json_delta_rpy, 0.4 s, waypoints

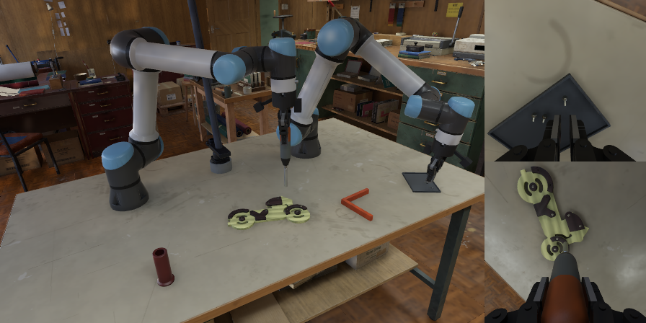R 429 81 1045, 1 1 -100, -80 60 0, 35. L 588 613 816, -15 -5 -99, 33 -94 0, 9. Camera 1285 -443 1445, -83 35 -44, 42 90 -7

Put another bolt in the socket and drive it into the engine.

{"right": {"position": {"x": 0.0, "y": 0.0, "z": 1.2}, "grip": 0.01}, "left": {"position": {"x": 0.7, "y": -0.2, "z": -2.3}, "rotation": {"roll": 0.1, "pitch": -0.1, "yaw": -0.2}}}
